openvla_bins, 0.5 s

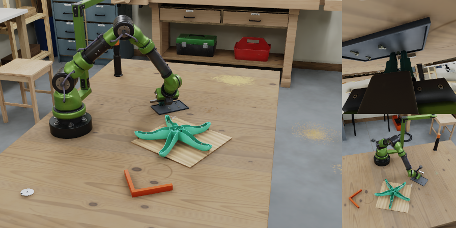R -38 -54 1920, -21 34 91, -95 14 -27, 11. Camera 809, -1 -90 -44

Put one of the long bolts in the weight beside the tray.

128 128 128 128 128 128 0
